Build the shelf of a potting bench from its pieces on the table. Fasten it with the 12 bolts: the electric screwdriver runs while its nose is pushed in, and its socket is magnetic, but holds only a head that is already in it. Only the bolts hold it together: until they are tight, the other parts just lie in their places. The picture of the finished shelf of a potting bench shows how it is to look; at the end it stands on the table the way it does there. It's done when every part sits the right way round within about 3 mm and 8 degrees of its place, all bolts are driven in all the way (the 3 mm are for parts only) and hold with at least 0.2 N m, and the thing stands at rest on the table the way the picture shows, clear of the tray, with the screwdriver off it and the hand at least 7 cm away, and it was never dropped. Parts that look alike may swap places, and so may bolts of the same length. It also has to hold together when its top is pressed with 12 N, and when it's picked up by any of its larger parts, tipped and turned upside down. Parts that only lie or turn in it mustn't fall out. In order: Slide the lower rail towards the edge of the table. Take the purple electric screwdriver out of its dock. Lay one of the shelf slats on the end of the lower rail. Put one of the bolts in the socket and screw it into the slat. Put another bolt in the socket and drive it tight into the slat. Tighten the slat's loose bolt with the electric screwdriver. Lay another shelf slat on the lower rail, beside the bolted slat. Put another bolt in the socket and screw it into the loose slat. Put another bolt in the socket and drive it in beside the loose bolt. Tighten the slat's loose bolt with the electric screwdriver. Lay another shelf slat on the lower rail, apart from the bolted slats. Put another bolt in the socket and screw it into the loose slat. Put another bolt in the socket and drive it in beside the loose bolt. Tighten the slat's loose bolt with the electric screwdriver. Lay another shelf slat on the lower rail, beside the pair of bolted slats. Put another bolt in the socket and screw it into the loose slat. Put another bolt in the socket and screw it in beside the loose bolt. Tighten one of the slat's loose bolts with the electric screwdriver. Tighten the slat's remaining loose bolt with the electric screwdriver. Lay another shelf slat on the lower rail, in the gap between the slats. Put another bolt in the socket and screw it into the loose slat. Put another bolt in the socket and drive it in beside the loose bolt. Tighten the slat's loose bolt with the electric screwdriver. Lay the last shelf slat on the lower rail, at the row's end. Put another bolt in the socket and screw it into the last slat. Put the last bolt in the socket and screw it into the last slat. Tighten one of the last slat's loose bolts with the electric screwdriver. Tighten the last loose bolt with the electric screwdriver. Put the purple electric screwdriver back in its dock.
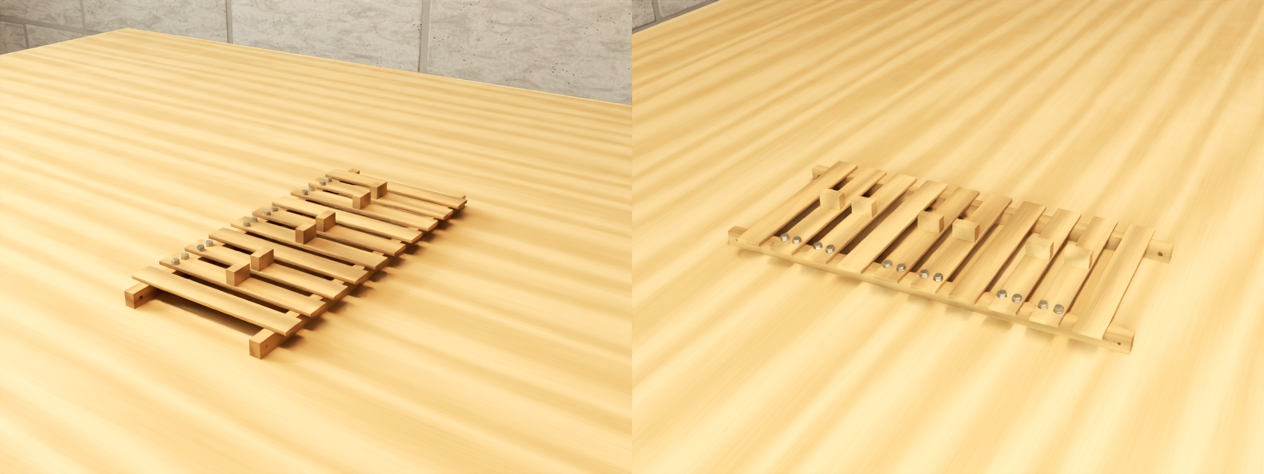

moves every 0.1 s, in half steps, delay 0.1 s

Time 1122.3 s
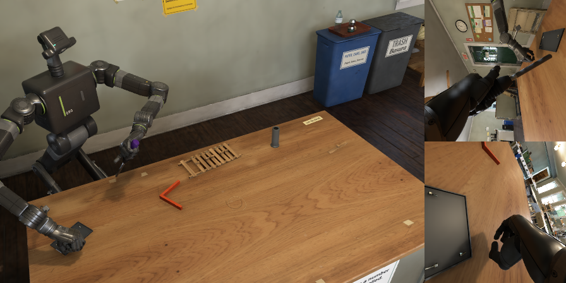C537 R346798481506596473598499519000t517537606i519556608m507544575r490541566l479539560e260725526 L405740545532556424574535557000t564404579i521471572m505473562r489475557l471455574e418728671

R455508510529526502500
R455510510529526502500t500502500i500497499
R459510510527524503500t500503500
R467508507520520502500t500504500
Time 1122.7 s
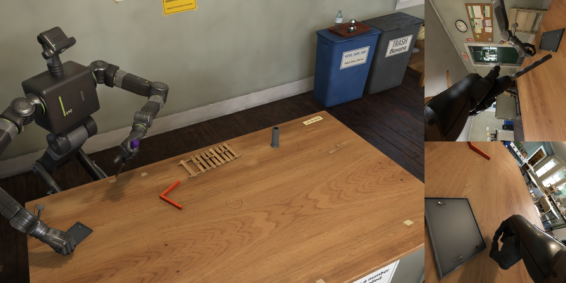C537 R338800483502600492600498502000t517539606i519552608m507544575r490541566l479539560e255724527 L405740545532556424574535557000t564404579i521471572m505473562r489475557l471455574e418728671

R475510505513514502500t500500499
R486512504507506500500t501505496i501493496m500500498r500500499l500500499
R494516506t502511493i503488493m500500497r500500497l501500497
R499518505t503516490i504484489m500500497
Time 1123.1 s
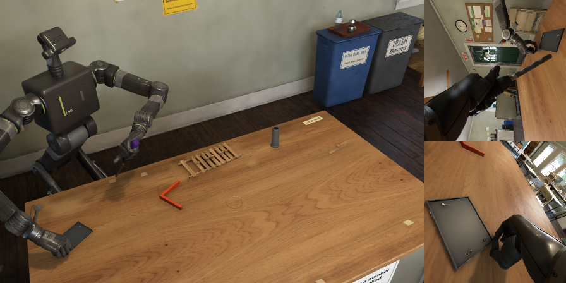C537 R333803484501600500600499494000t517540606i519551607m507544574r490541565l479539559e254724528 L405740545532556424574535557000t564404579i521471572m505473562r489475557l471455574e418728671

R500514507i503486490m500500497r500500497l501501497
R502506511t503517490i503486490m500500497r500500497l501500497
R501502518m500500497l500500498
R499502522t503517489m500500497r500500497l500500498
